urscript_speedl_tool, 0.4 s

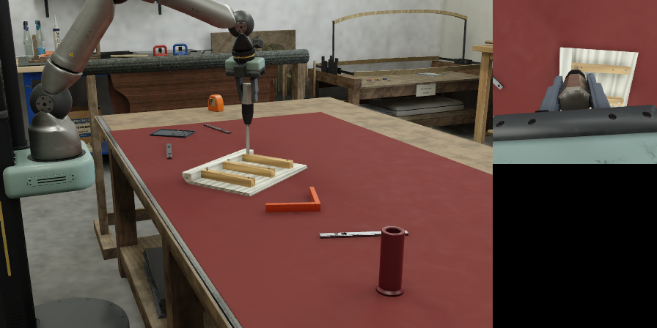R 1 288 1739, 8 98 19, 90 1 -44, 33. Base. Camera 496, 0 28 96, 100 2 0

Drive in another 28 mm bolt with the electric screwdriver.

speedl(in_tool([-0.001, 0.000, 0.004, 0.00, 0.00, 0.00]), a=5)
rq_move(252)
set_base([0.000, 0.000, 0.000])
